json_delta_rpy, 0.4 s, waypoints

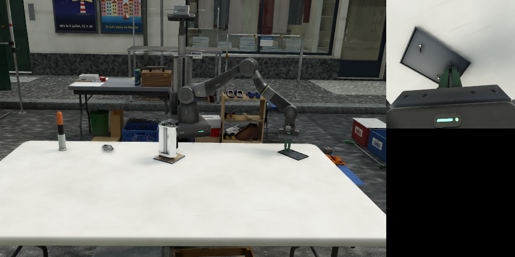R 532 480 776, 11 -6 -99, -50 -87 0, 6. Base. Camera 2240 -551 1518, -92 25 -31, 25 97 2

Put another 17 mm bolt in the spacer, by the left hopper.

{"arm": {"position": {"x": -1.6, "y": -5.3, "z": 33.5}, "rotation": {"roll": 1.9, "pitch": 0.2, "yaw": -2.5}, "grip": 0.00}, "base": {"forward": 0.0, "left": 0.1, "turn_left": 0.0}}
